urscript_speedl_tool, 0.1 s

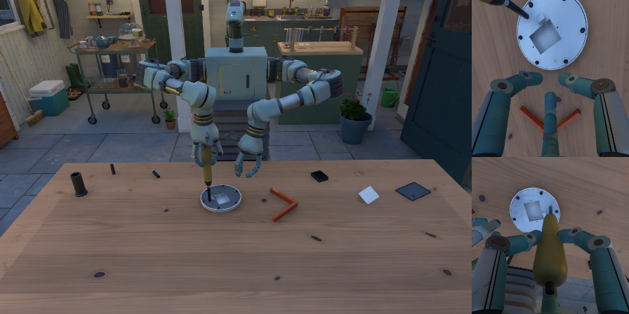R -109 583 955, 0 100 1, -97 0 26, 22, tips 0 -20 145, 17 9 145, -16 8 145. L 16 668 1008, -28 94 -20, -35 9 93, 26, tips 0 21 146, 18 -10 147, -18 -10 146. Base. Camera 1545, -1 51 86, 100 1 0

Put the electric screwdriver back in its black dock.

speedl(in_tool([0.005, 0.047, -0.123, 0.00, 0.00, 0.00]), a=5) # right
rq_move(242) # right
set_thumb([0.000, 0.000, 0.000]) # right
set_index([0.000, 0.000, 0.000]) # right
set_middle([0.000, 0.000, 0.000]) # right
speedl(in_tool([-0.059, -0.011, -0.069, 0.00, 0.00, 0.00]), a=5) # left
rq_move(208) # left
set_thumb([0.000, 0.000, 0.000]) # left
set_index([0.000, 0.000, 0.000]) # left
set_middle([0.000, 0.000, 0.000]) # left
set_base([0.000, 0.000, 0.00])
